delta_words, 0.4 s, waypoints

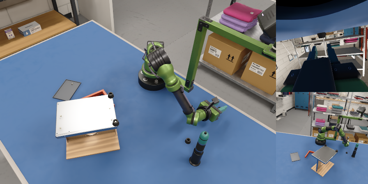R 411 860 729, 77 29 57, -60 1 80, 35. Camera 913, 0 72 69, 100 -1 0

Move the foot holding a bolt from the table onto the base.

R right 7 down 3 away 1 tipnear 9 ccw 7 tipleft 11 open 7
